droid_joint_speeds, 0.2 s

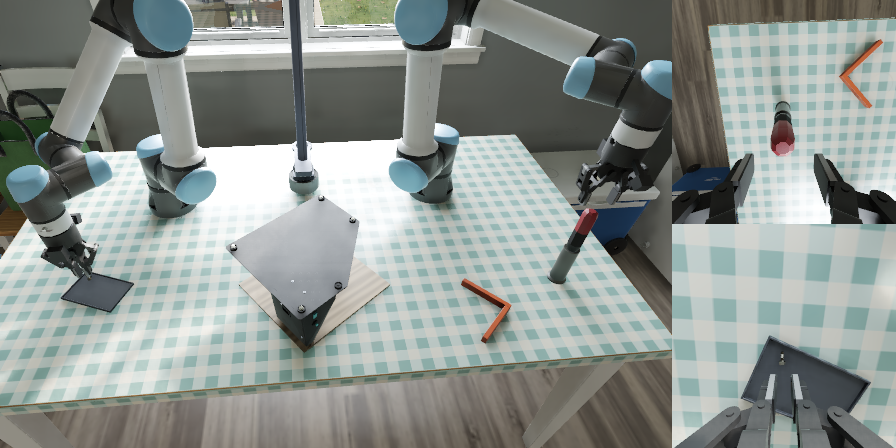R joints -48 -4 141 137 90 128, 382 -579 820, -1 0 -100, -6 100 1, 14. L joints -47 -4 104 99 90 -49, 469 662 1040, -1 -1 -100, -4 -100 1, 60. Camera 1165 -8 1638, -74 7 -67, 9 100 1

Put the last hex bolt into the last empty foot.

[-0.01, 0.17, 0.07, 0.24, 0.00, -0.01, 0.83, 0.00, 0.00, 0.00, 0.00, 0.00, 0.00, 0.30]
